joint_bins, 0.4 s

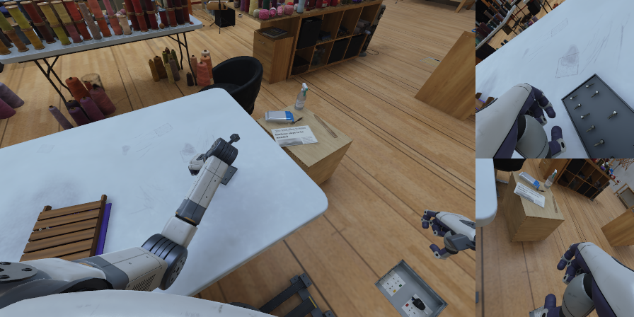R joints -26 53 23 118 50 -62 11, 420 -449 129, 0 0 -100, 100 0 0, 26, tips 16 18 107, 16 76 107, 6 44 75, -10 40 66, -21 39 59. L joints 21 0 -14 86 -33 -101 75, 559 241 42, -2 1 -100, -33 -94 -1, 6, tips 18 -32 106, 18 -62 108, 6 -43 74, -10 -40 66, -21 -39 59. Torso joints 735. Base. Head 12 49. Camera 126 16 683, 64 14 -76, 21 -98 0

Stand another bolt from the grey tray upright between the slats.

128 128 128 128 128 128 128 70 128 128 128 128 128 128 128 128 128 128 128 128 128 128 128 137 128 118 115 134 124 144 16 128 128 128 128 128 128 128 128 128 128 128 128 128 128 128 128 128 128 128 128 128
